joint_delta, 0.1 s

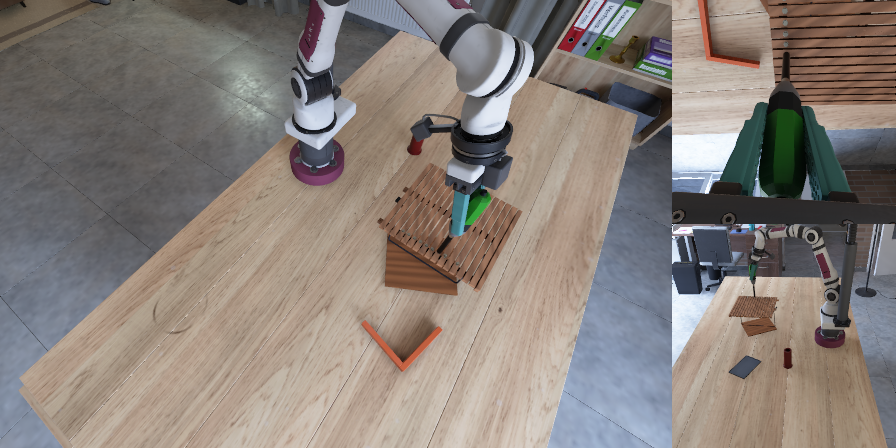R joints 22 18 84 -17 72 -33, 444 -161 305, 28 -5 -96, 17 98 0, 31. Camera 410 -489 725, -28 41 -87, 82 57 0

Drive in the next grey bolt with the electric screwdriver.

R500502502502498500470
